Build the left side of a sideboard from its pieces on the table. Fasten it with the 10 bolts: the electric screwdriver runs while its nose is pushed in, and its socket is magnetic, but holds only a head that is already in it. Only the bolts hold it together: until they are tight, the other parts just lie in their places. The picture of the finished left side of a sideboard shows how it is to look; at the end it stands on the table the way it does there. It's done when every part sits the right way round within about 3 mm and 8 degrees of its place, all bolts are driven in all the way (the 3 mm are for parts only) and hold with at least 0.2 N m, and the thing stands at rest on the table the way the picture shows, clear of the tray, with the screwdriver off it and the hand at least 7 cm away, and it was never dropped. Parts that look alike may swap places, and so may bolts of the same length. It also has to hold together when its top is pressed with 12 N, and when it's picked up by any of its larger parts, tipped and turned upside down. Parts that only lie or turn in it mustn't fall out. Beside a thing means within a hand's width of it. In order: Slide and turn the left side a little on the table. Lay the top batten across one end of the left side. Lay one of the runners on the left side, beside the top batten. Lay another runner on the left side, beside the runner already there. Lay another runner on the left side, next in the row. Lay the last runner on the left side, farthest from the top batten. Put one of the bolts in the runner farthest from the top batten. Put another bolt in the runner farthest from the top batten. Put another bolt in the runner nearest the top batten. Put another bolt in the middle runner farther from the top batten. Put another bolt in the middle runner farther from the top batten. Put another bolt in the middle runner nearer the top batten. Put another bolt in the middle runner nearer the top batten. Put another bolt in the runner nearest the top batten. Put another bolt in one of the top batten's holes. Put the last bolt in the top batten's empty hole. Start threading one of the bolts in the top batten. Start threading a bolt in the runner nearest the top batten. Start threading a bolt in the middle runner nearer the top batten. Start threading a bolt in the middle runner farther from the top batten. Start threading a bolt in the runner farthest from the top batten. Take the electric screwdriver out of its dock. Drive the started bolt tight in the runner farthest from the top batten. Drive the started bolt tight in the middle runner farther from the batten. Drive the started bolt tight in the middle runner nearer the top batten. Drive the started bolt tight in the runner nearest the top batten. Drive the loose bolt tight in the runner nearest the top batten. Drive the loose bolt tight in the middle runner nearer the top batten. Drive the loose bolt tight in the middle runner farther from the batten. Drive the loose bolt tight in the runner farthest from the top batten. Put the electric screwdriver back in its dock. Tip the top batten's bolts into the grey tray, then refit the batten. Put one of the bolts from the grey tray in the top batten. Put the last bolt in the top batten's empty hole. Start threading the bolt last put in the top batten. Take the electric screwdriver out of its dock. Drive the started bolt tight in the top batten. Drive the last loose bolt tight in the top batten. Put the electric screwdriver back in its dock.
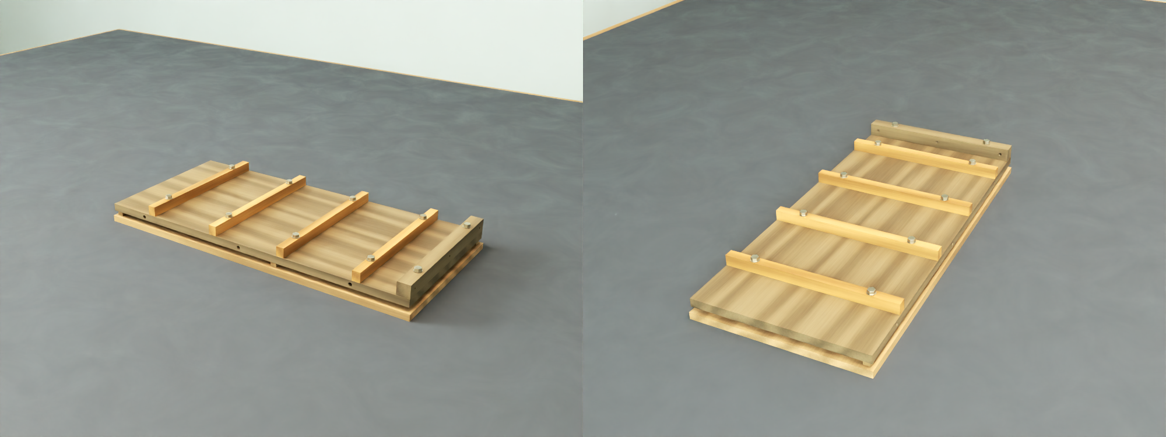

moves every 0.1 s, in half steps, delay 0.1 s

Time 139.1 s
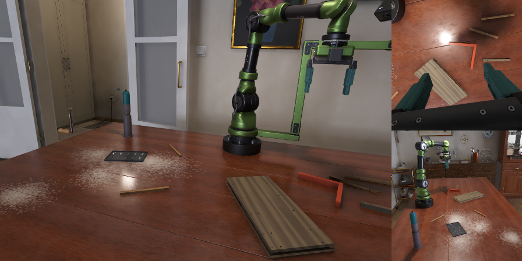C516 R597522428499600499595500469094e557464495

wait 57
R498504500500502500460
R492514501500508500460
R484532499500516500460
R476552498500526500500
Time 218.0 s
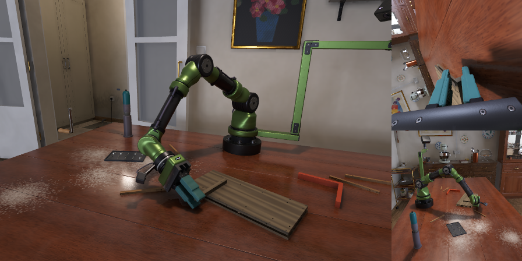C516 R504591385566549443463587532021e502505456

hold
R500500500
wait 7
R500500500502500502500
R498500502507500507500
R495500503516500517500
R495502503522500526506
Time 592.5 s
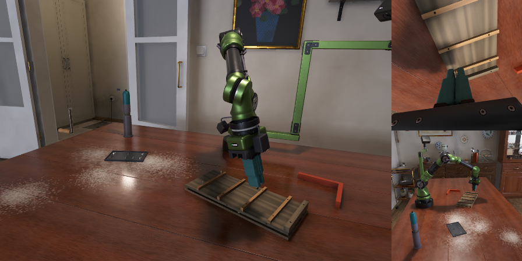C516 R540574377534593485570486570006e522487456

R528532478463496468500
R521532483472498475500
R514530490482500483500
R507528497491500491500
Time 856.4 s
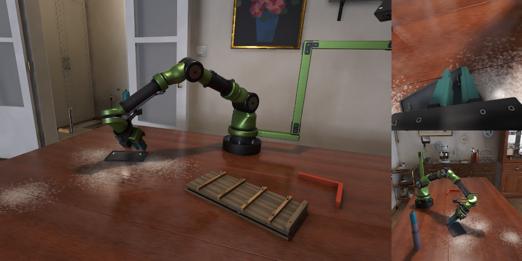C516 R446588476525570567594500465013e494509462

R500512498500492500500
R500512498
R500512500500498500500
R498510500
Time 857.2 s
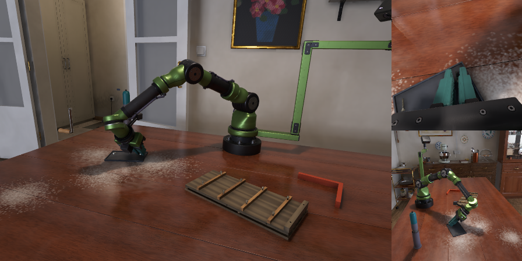C516 R446592475522570568595500469013e494510462

hold
hold
hold
hold
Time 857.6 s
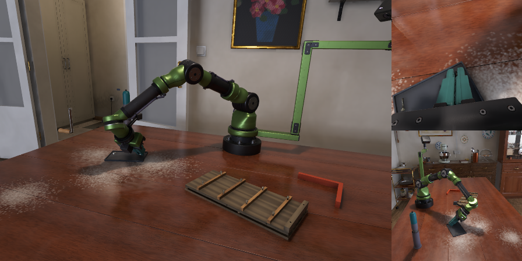C516 R446592475522570568595500469006e494510461

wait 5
Re506504487
hold
hold
hold
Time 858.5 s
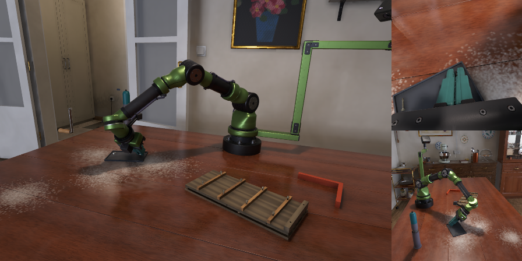C516 R446592475522570568595500469006e495511460

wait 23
R502500502
R502496502
R505488497
R512478488499498496500
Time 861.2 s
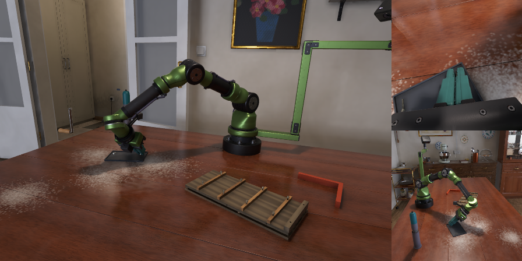C516 R446591475522570568595500469006e495510460

R526470478495496491500
R544466467492496485500
R560466455489494480500
R572468445488492476500
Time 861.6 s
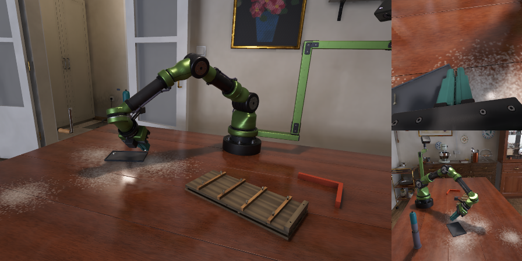C516 R456584468527571565596488473006e500503459

R577472439486492473500
R579474440484492473500
R579474440484490475500
R579474440484490475500
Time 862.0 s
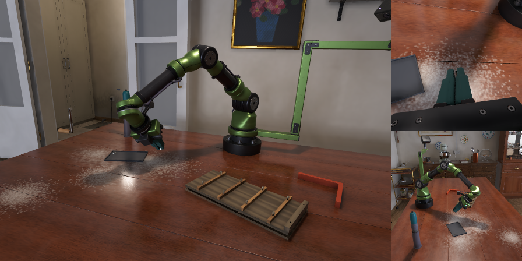C516 R473578455536572559593468483006e507496459

R579474438484492475500
R579476438484492475500
R581476438482490475500
R581474438482490475500
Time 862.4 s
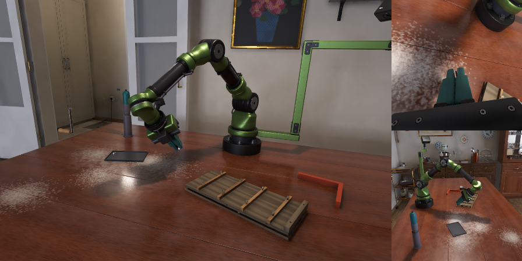C516 R491572441546572553586449495006e512492458

R581476438480492476500
R581480438475492480500
R581488438470492485500
R583500438465492488500
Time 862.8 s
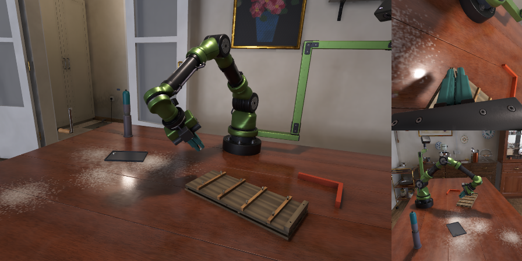C516 R509568427553573543577437512006e517488458

R583510438461494492500
R581514440456494495500
R579514440454494497500
R581514438454494499500
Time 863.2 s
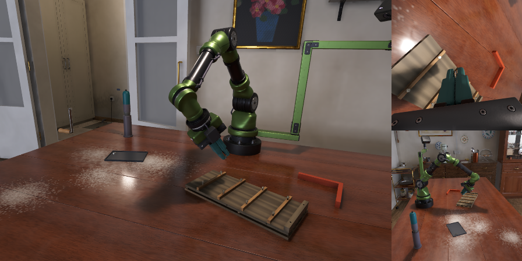C516 R527571414555581521572441536006e523482461

R583514438455492501500
R583516438455492501500
R581518438455492501500
R581520440455492503500
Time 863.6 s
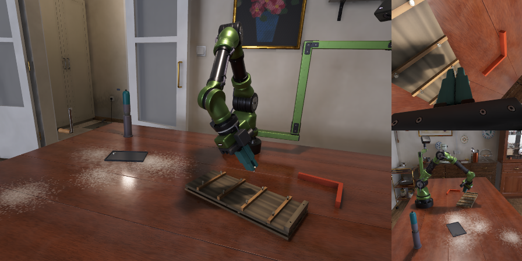C516 R544574402555584500569454556006e527479462

R580520442455492505500
R578518442455492505500
R569520446461494506500
R556522456469496505500
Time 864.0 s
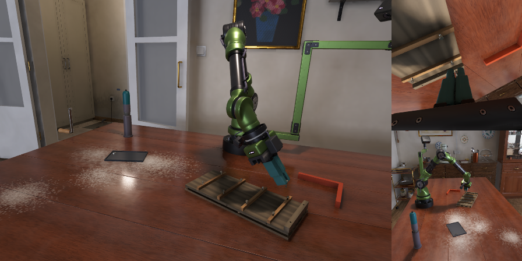C516 R563578388553580473566480573006e530480460

R541524470477496504500
R521524485488498502500
R507522493
R500514498498500500500
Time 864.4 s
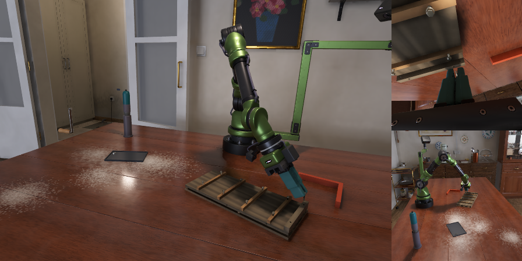C516 R569583384552578466565489575006e529482457

R500508500
hold
hold
hold
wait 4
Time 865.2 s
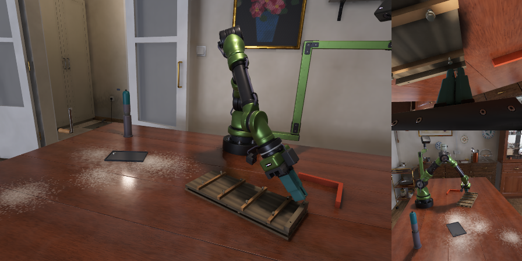C516 R569584383552578465565490575006e527484456

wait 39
R498500500
R498500498
hold
R500502500
R500504500
R500504500
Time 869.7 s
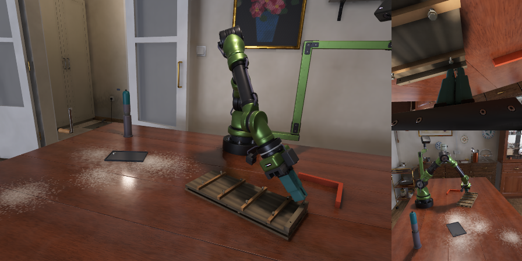C516 R569585383552578465565490575006e527484456

R500504500
R500504500
R500504500
hold
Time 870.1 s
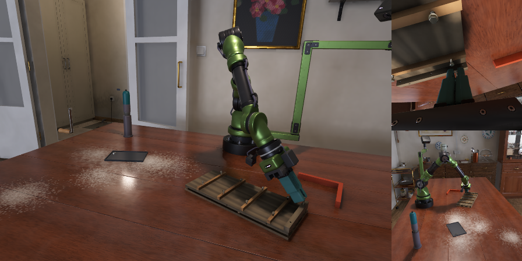C516 R569585383552578465565490575006e527484455

R500502500
hold
R500502500
R500504500500500500515
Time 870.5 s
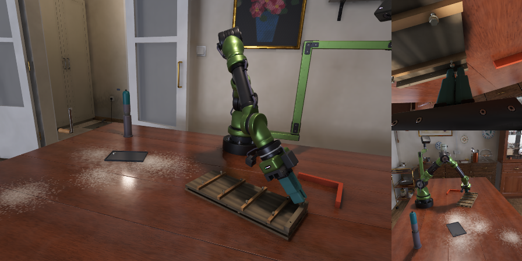C516 R569586383552578465565490575006e527485455

R500504500500500500505
hold
hold
hold
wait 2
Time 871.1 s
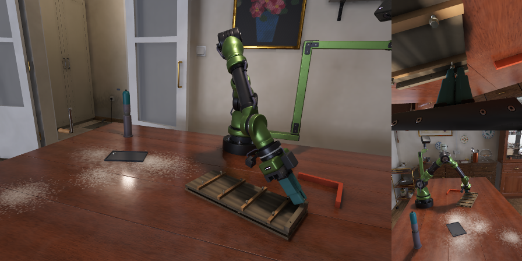C516 R569587383553578465565490575006e526485455

hold
hold
R500498500
R498494502
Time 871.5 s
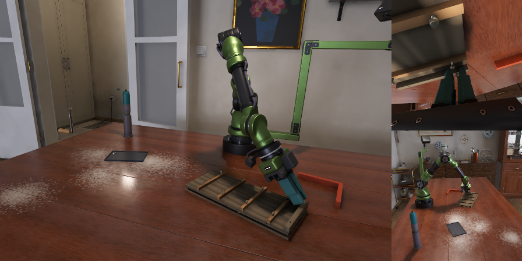C516 R569586383552578465565490575011e526485455

R498492502
R498490502
R498490502
R498492502
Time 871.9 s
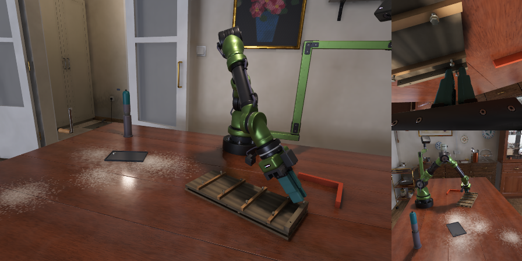C516 R569584383553578465565490575011e527484456

R498494502
hold
hold
hold
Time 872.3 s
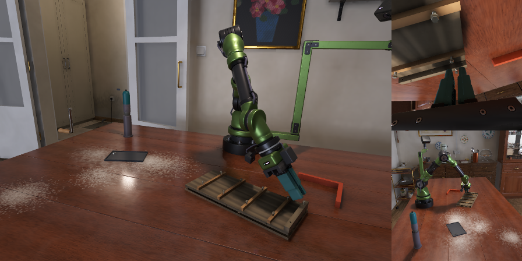C516 R568583384552578465565490575011e527483457

Re446522507
hold
hold
hold
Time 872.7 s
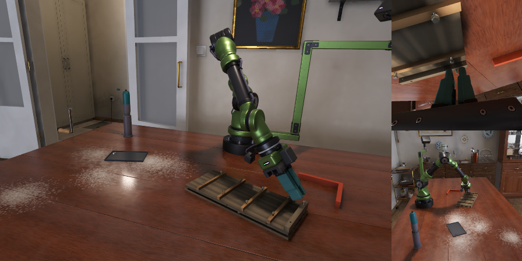C516 R568584384552578465565490575011e520486458

hold
hold
hold
hold
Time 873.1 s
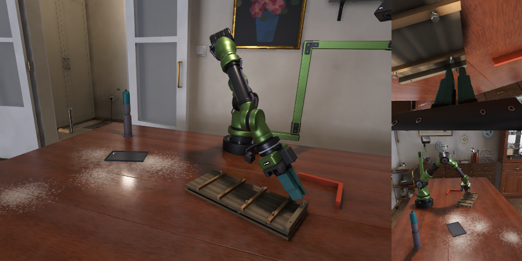C516 R568583384552578465565490575011e520486458

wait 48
R498498500
R495492503
R484488510504502501517
R470486520508504501500
R450484532514504502500
